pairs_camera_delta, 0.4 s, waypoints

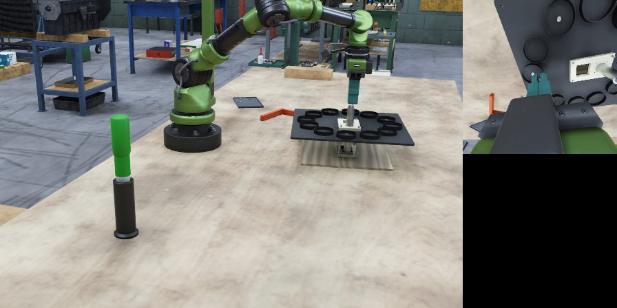R 356 -161 1587, -1 94 34, -15 33 -93, 5. Camera 504, 1 -94 -33

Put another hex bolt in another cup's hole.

position x=-51 y=-16 z=-11 rotation rx=+0.5 ry=-40.7 rz=-14.1 grip=-4
